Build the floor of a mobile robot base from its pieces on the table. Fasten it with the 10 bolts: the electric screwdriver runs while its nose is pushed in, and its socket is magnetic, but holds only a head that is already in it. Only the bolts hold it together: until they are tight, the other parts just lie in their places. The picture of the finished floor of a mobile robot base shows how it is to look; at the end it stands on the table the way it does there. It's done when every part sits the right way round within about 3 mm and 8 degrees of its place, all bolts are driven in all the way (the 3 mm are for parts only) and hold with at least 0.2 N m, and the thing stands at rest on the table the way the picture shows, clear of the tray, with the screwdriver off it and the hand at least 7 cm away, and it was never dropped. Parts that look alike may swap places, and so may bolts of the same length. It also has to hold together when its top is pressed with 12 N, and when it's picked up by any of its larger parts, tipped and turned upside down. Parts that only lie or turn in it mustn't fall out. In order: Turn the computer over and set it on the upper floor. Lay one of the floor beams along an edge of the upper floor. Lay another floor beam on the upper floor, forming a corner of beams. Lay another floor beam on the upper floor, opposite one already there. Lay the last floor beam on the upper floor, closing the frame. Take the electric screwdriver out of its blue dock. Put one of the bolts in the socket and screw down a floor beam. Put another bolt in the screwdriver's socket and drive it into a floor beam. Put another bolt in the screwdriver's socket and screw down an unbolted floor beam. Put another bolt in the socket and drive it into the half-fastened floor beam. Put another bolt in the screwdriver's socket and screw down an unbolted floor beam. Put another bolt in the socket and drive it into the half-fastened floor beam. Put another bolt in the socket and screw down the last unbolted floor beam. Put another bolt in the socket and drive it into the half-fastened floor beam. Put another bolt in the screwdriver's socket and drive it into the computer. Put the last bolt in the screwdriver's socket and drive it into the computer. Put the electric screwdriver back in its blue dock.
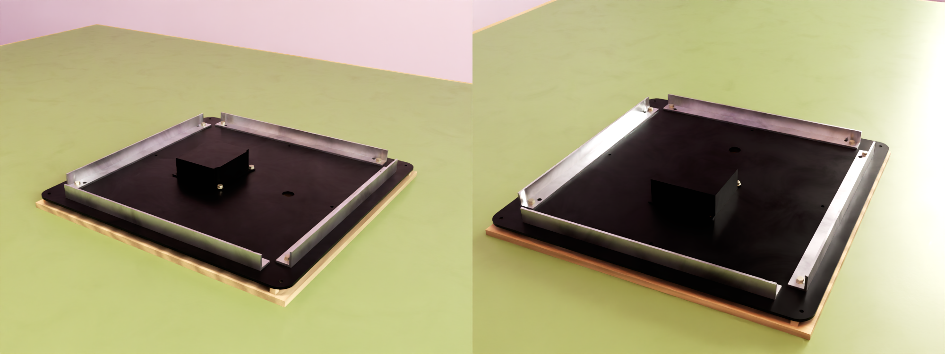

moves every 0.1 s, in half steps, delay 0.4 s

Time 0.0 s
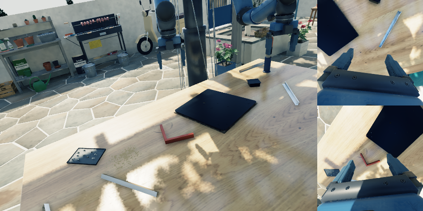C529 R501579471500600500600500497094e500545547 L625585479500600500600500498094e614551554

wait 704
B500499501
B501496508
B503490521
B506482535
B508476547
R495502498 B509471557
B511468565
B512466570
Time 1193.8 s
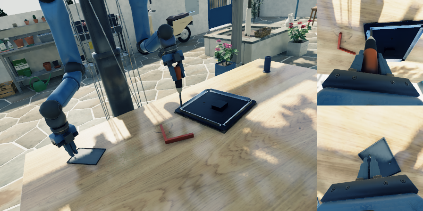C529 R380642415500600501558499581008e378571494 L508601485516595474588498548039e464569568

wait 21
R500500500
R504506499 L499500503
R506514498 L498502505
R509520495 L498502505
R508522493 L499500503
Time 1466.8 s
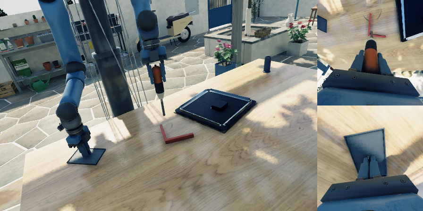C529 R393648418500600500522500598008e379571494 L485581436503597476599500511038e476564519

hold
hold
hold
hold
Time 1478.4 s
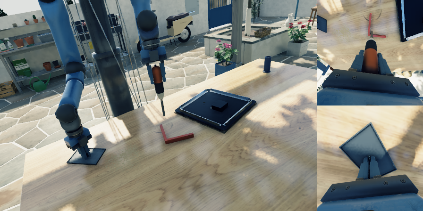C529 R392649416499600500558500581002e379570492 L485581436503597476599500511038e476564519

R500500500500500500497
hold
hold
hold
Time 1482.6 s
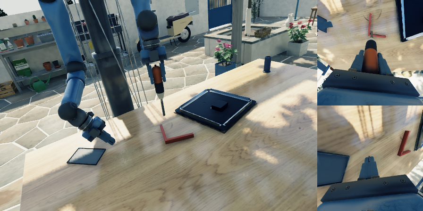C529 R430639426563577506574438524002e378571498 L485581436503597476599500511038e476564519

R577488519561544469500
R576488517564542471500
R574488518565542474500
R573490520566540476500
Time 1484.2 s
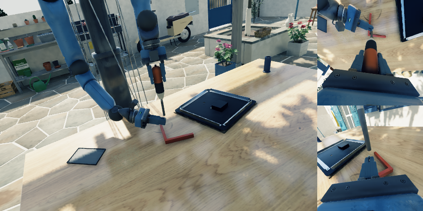C529 R485631440596523482482500402002e383571496 L485581436503597476599500511038e476564519

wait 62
L501500504
L503506508
L503510509
L502510506
L501508502
L501504502
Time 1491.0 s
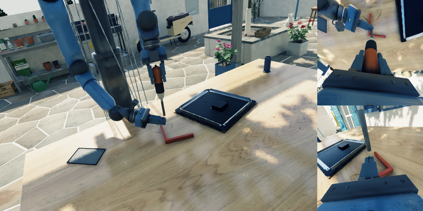C529 R485631440596523482482500402002e383571496 L485582436503597476599500511038e476564520

L500500500
L500498500
hold
hold
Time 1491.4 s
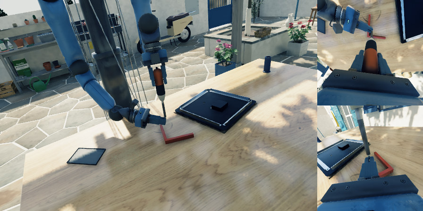C529 R485631440596523482482500402002e383571496 L486584437503597476599500511038e476565521

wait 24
L498502501
L496504501
L497504503
L499504503
L500504500
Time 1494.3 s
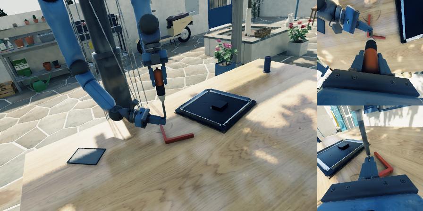C529 R485631440596523482482500402002e383571496 L486584437503597476599500511038e476565521

L500504500
R500494500500500494500 L498506501
R503494501498500490500 L498508501
R503494501497500486500 L498508501
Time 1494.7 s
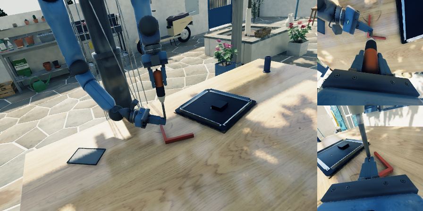C529 R485632440595524482482500402002e383571496 L485586437503597476599500511038e476565522

R504494501496500482500
R504494501494498479500
R504494501496498478500 L498504501
R503496501498500482500
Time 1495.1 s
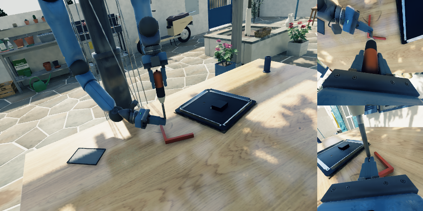C529 R485632440596520482482500402002e384570494 L485587437503597477599499511038e475565522

R502494499497500486500 L497504499
R502494499497500492500 L497502499
L500502500
L499502503
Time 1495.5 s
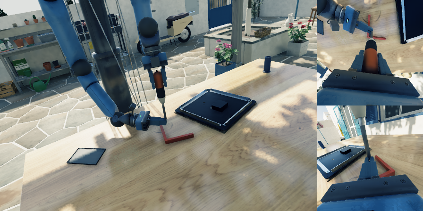C529 R486631440598505482482500402002e391569488 L485587437504597476599499511038e475565522

hold
R501494502499500498507 L499498503
L498494501
R500496500499500498507 L498496501
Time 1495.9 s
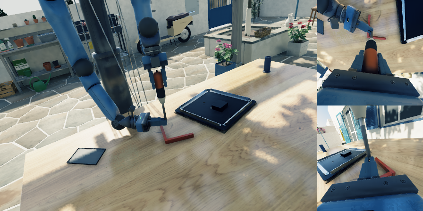C529 R486631439598501481481500402003e393568486 L486587437503597477599499511038e475565522

R498498501
hold
hold
hold
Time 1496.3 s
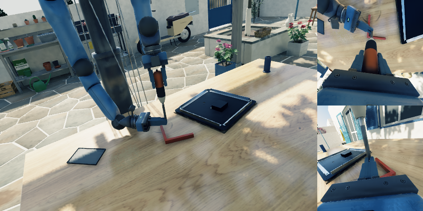C529 R486631440598500482482500402002e393568486 L485586437504597476599499511038e475565522

hold
hold
hold
hold
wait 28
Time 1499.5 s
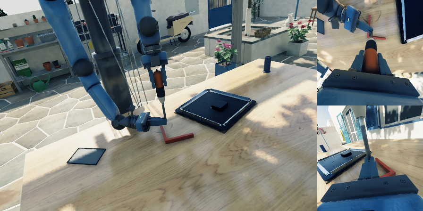C529 R486631440598500481481500402002e393568486 L485586437503597476599500511038e475565522

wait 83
R501500502500498500514
R501500502500498500507
R500498500
hold
R498498501500502500497 L499496503
R492500503 L501486502
R487502505500500500497 L503480503
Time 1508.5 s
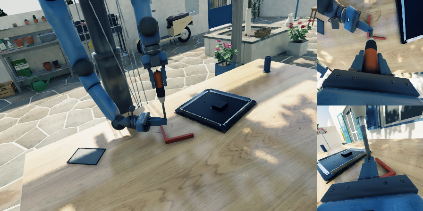C529 R486631440598500482482500402008e393568485 L485586437503597476599500511038e475565522

R475502507 L523480515499494498500
R469500507 L544486533500486500500
R472500506500500500497 L563496545500480500500
R481498505 L574506552500476500500
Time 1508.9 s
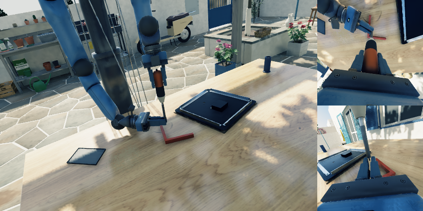C529 R485631440598500481481500402008e392568486 L485585437503597476599500511038e476565522

L579510554500474500500
R498500501 L580508552500474500500
R500500500 L580506552502474499500
L579506552502474499500
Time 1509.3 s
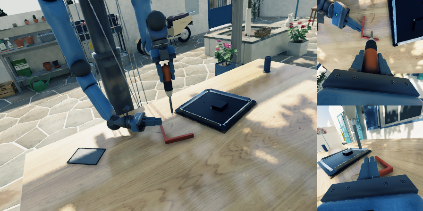C529 R479631441598500482482500402004e387570490 L499584446506597477597500525038e478567527

L578506551499476498500
L578506551499476498500
L579504552500474500500
L579504554502474499500
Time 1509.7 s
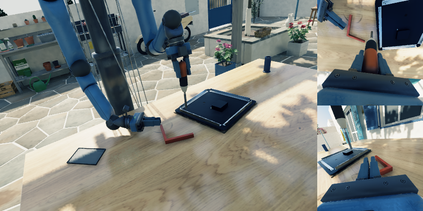C529 R479631441598500482482500402008e387570490 L514586457510597478591500542038e480568533

L577506553502474499500
L577506553500474500500
L577506555499476498500
L575508556501476497500
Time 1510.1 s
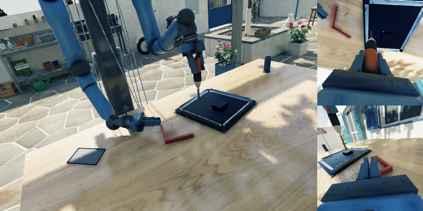C529 R479631441598500482482500402008e387570490 L534588470514597481580500561038e483569537

L563516545502480499500
L546522532500486500500
L525524516500492500500
L506522506
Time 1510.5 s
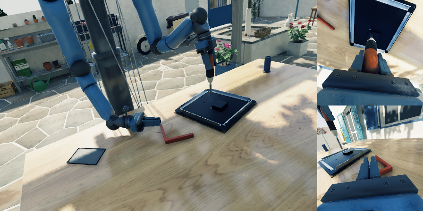C529 R479631441598500482482500402008e387570490 L551591482518597484566500575038e487569539

L498512501
hold
hold
hold
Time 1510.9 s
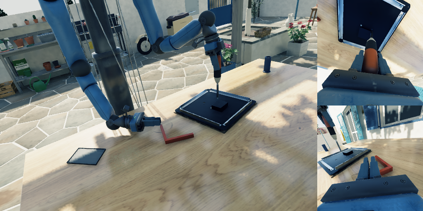C529 R479631441598500482482500402008e387570490 L558596487519597485561500579038e488568540

hold
hold
hold
hold
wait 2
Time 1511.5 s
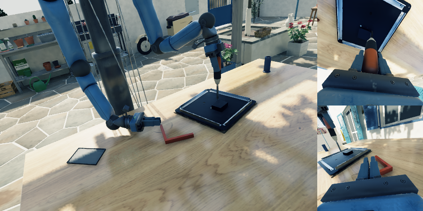C529 R479631441598500482482500402008e387570490 L558597487519597485561500579038e488569541

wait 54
L500500500
L500502500
L498506501
L498510501
L500510500
L500510500
L498508501
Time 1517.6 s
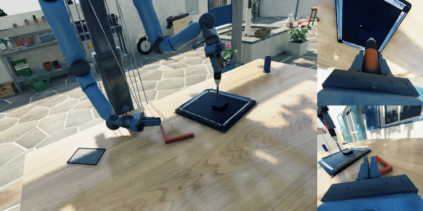C529 R479631441598500482482500402008e387570490 L558598486519597485561500579038e488569541

hold
hold
hold
hold
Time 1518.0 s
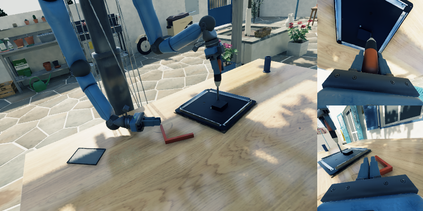C529 R479631441598500482482500402008e387570490 L558601486519597485561500579038e487569541

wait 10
L500498500
L500500500
L500500500
L500500500
hold
hold
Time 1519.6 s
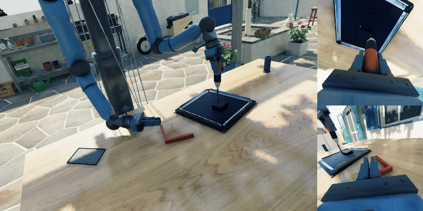C529 R479631441598500482482500402008e387570490 L558602486519597485561500579038e487569541

hold
L499498498
hold
L503498501
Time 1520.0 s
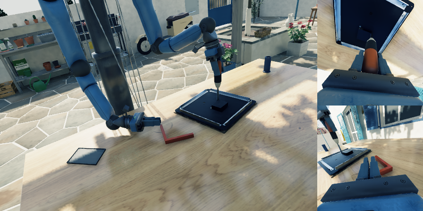C529 R479631441598500482482500402008e387570490 L558602486519597485561500579038e487569541

hold
L501496504
L498496505
L495498504
L494498500501500497500
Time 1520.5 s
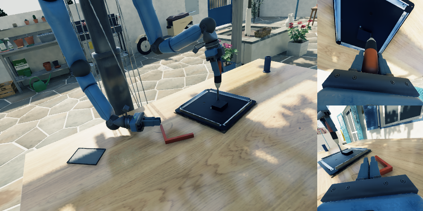C529 R479631441598500482482500402008e387570490 L559602486518597486561500579038e487569541

L495498498
L499498496
L501498497
L502498499
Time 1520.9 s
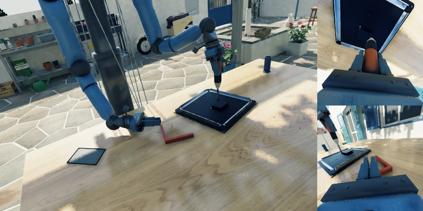C529 R479631441598500482482500402008e387570490 L558602487519597485561500579038e486569542

L503498501
L501498502
L499500503
hold
